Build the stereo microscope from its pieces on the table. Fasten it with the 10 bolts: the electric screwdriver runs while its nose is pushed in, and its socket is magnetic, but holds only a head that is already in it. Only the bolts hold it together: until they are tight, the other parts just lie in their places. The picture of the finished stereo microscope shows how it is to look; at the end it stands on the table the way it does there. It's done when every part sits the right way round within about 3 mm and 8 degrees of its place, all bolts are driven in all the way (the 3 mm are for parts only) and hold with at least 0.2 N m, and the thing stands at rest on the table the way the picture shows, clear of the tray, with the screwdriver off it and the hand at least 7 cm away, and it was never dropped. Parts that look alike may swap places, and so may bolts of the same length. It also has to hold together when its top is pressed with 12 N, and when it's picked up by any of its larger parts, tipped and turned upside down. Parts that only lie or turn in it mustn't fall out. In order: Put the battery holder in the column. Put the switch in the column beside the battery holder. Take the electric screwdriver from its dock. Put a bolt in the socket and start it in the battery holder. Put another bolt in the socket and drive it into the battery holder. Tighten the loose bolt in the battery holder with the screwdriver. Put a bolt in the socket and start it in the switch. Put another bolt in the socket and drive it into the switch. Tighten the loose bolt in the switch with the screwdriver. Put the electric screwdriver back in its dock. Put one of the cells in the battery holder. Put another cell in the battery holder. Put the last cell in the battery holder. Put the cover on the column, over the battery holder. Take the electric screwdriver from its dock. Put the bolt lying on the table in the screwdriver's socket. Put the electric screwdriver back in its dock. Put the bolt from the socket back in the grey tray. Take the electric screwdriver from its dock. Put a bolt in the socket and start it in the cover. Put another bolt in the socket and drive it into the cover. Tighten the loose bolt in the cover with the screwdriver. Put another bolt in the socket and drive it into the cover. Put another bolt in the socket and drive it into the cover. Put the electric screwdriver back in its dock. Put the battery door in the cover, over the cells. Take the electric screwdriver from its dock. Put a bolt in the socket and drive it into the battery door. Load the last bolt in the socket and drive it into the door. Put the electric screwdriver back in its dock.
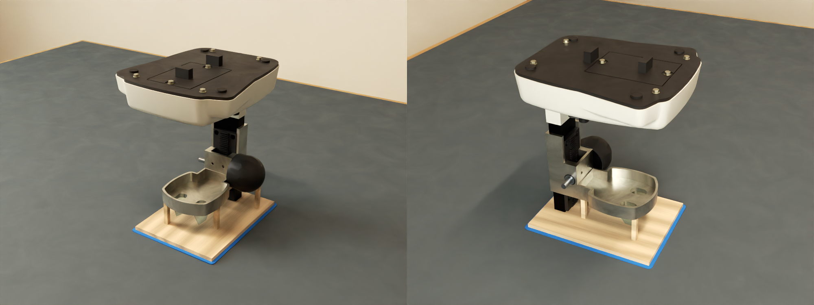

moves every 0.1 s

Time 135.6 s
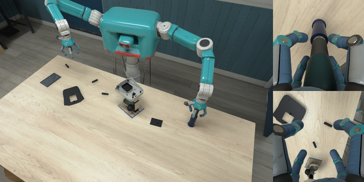C547 R380693526500600500595499531071t500458623i542500623m500542623r457500623e349624589 L589733419499600500421500561051t500531623i533500623m500467623r467500623e602660488

Lt500495500i495500500m500506500r505500500
Lt500495500i495500500m500506500r506500500
Lt500495500i495500500m500506500r506500500
Lt500495500i495500500m500506500r506500500
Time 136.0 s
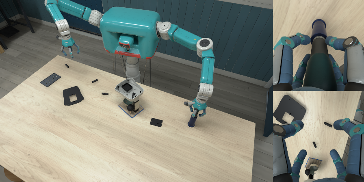C547 R380693526500600500595499531071t500458623i542500623m500542623r457500623e349624589 L589733419499600500421500561038t500525623i527500623m500474624r473500623e602660488

Lt500495500i495500500m500506500r506500500
Lt500495500i495500500m500506500r506500500
Lt500501500i495500500m500506500r506500500
Lt500501500i495500500m500506500r506500500
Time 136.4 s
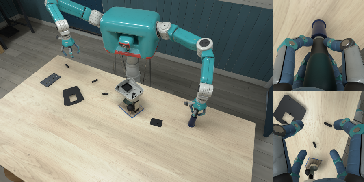C547 R380693526500600500595499531071t500458623i542500623m500542623r457500623e349624589 L589733419499600500421500561027t500521624i522500623m500480624r479500624e602660488

Li495500500m500501499r501500499
Lt500499500i499500500m500503499r503500499
Lt500489495i487500493m500516492r516500492
Lt500480490i475500484m500528483r528500483
Lt500475486i467500477m500535475r536500475
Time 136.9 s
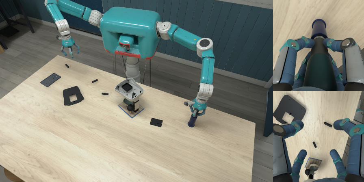C547 R380693526500600500595499531071t500458623i542500623m500542623r457500623e349624589 L590733419499600500421500561024t500521623i518500622m500483623r481500623e602660488

hold
Lt500477486i469500478r534500476
hold
Li469500479
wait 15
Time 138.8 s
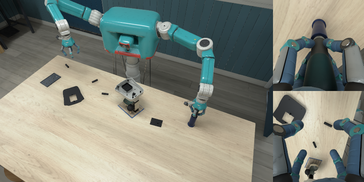C547 R380693526500600500595499531071t500458623i542500623m500542623r457500623e349624589 L590733419499600500421500561022t500520622i518500622m500484623r482500623e602660488

hold
hold
Lm500534475
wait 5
Li470499480
hold
hold
hold
hold
Li470499480
Li470499480r534499476
Li470499480m500534474r534499476
Li470499480r534499476
Li470499480r534499476
Li470499480r534499476
Li470499480r534499476
Li470499480r534499476
Li470499480r534499476
Li470499480r534499476
Li470499480r534499476
Li470499480r534499476
Li470499480r534499476
Li470499480r534499476
Rt500497501i505500501m500503501r496500501 Li470499481r534499476
Rt500489502i520500501m500511502r481500501 Li470499481r534499476
Rt500481502i537500496m500522502r464500496 Li470499481r534499476
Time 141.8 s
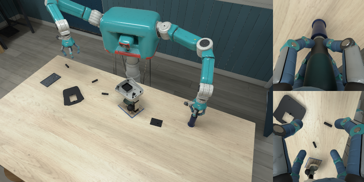C547 R380693526500600500595499531074t500456624i545500624m500544624r455500624e349624589 L590733419499600500421500561022t500520622i518500622m500484623r482500623e602660488

Rt500477500i542500489m500525500r458500489 Li470499480r534499476
Rt500480498i534500486m500521498r466500486 Li470499480r534499476
Ri521500488 Li470499480r534499476
Rt500494498i511500492r489500492 Li470499481r534499476
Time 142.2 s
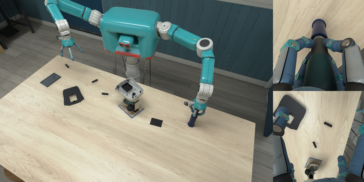C547 R380693526500600500595499531126t500430624i591500613m500571624r410500613e349624589 L590733419499600500421500561022t500520623i518500622m500484623r482500623e602660488

Li470499481r534499476
Rt500499500i502500498 Li470499481r534499476
Ri503500498 Li470499480m501534474r534499476
Rr499500499 Li470499480m501534474r534499476
